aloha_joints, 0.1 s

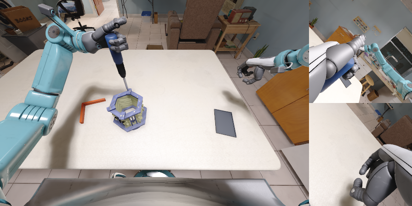R joints 56 74 -36 105 72 -67 16, 532 -406 190, 0 0 -100, 99 16 0, 4, tips 18 33 106, 18 61 107, 7 44 74. L joints 61 29 -24 87 129 -84 35, 458 100 371, -78 -63 -2, -63 78 4, 0, tips 66 -95 80, 22 -44 79, 5 -43 78. Torso joints 241. Base. Head 0 55. Camera 168 0 524, 57 0 -82, 0 -100 0
[1.063, 0.511, -0.411, 1.512, 2.248, -1.468, 0.606, 0.00, 0.066, -0.095, 0.080, 0.022, -0.044, 0.079, 0.005, -0.043, 0.078, 0.970, 1.298, -0.621, 1.840, 1.257, -1.169, 0.287, 0.04, 0.018, 0.033, 0.106, 0.018, 0.061, 0.107, 0.007, 0.044, 0.074, 0.241, 0.000, 0.000, 0.000, 0.002, 0.961]

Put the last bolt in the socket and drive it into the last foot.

[1.063, 0.513, -0.411, 1.514, 2.245, -1.470, 0.603, 0.00, 0.064, -0.096, 0.080, 0.022, -0.044, 0.075, 0.005, -0.043, 0.074, 0.970, 1.298, -0.621, 1.840, 1.257, -1.169, 0.287, 0.05, 0.018, 0.033, 0.106, 0.018, 0.061, 0.107, 0.007, 0.044, 0.074, 0.242, 0.000, 0.000, 0.000, 0.002, 0.961]
